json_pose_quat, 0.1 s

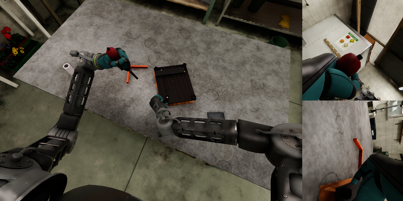R 469 67 70, 68 -19 -71, 26 96 0, 27, tips 15 18 125, 15 76 126, 6 44 74, -10 40 66. L 415 208 367, -52 -84 17, -83 46 -31, 0, tips 35 -65 102, 20 -38 66, 6 -37 66, -10 -34 60. Base. Camera 211 22 735, 33 14 -93, 40 -92 0
{"right": {"position": [0.469, 0.067, 0.070], "rotation": [0.380, 0.122, 0.915, -0.051], "gripper": 0.027, "thumb": [0.015, 0.018, 0.125], "index": [0.015, 0.076, 0.126], "middle": [0.006, 0.044, 0.074], "ring": [-0.010, 0.040, 0.066]}, "left": {"position": [0.415, 0.208, 0.367], "rotation": [0.602, 0.218, -0.604, 0.474], "gripper": 0.000, "thumb": [0.035, -0.065, 0.102], "index": [0.020, -0.038, 0.066], "middle": [0.006, -0.037, 0.066], "ring": [-0.010, -0.034, 0.060]}, "base": [0.000, 0.000, 0.000]}

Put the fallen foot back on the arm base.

{"right": {"position": [0.461, 0.070, 0.084], "rotation": [0.380, 0.123, 0.915, -0.051], "gripper": 0.026, "middle": [0.006, 0.044, 0.073], "ring": [-0.010, 0.041, 0.065]}, "left": {"rotation": [0.600, 0.219, -0.606, 0.473], "thumb": [0.034, -0.069, 0.100], "index": [0.021, -0.046, 0.057], "middle": [0.006, -0.044, 0.058], "ring": [-0.010, -0.042, 0.055]}}
